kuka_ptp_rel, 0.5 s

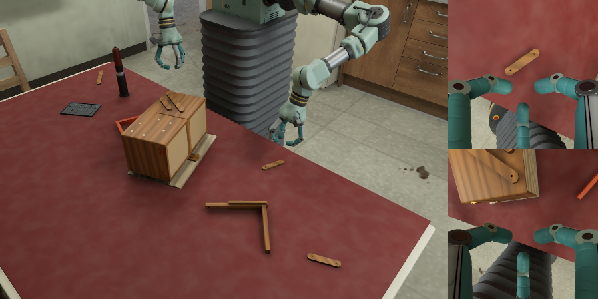R joints 93 25 -96 115 -120 80 -4, 443 -1 228, 14 30 -94, -27 -90 -33, 34, tips 0 -25 133, 21 12 133, -22 12 133. L joints 50 87 -79 109 -119 52 -7, 387 474 86, 31 -11 -94, 89 -32 33, 34, tips 0 25 133, 21 -13 132, -21 -13 133. Torso joints 398. Base. Camera 1256 1028 835, -57 -54 -61, -68 73 -1

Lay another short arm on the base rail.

R: PTP_REL {A1 0.13, A2 0.49, A3 0.09, A4 1.05, A5 -0.33, A6 0.05, A7 0.59}
R: GRIP(34.0)
L: PTP_REL {A1 -0.02, A2 0.52, A3 0.00, A4 1.09, A5 -0.75, A6 -0.03, A7 0.94}
SET_base({forward -11.7, left -10.8, turn_left 0.00})
